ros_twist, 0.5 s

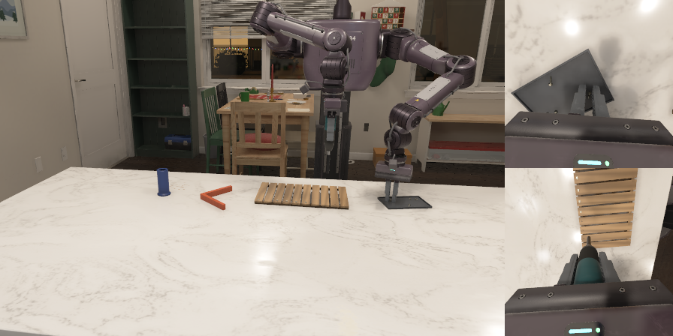R 526 -36 998, 0 0 -100, -100 0 0, 33. L 467 180 776, 1 0 -100, -34 -94 0, 10. Base. Camera 1772 -85 1273, -94 -15 -30, -16 99 0

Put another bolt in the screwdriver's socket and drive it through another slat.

right_twist: {linear: {x: 0.000, y: 0.000, z: 0.000}, angular: {x: 0.00, y: 0.00, z: 0.00}}
right_gripper: {position: 0.000}
left_twist: {linear: {x: -0.023, y: 0.008, z: 0.000}, angular: {x: 0.00, y: 0.00, z: 0.00}}
left_gripper: {position: 0.010}
cmd_vel: {linear: {x: 0.000, y: 0.000}, angular: {z: 0.000}}
